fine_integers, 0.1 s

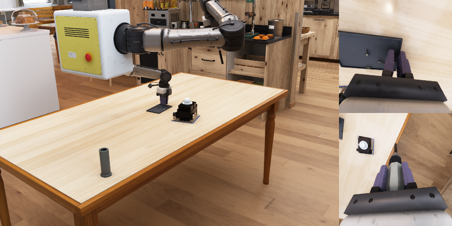R 506 -330 489, 42 0 -91, 52 -82 24, 30. L 622 102 26, 0 6 -100, 100 1 0, 11. Base. Camera -1072 -1215 733, 75 57 -34, 59 -80 -3
50623,-33043,48898,28095,8853,6248,3047,62195,10235,2567,-21852,-21965,-563,1100,0,0,0

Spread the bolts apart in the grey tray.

50634,-33058,49002,28087,8848,6277,0,62262,10265,2465,-21850,-21975,-591,1100,2,-1,2
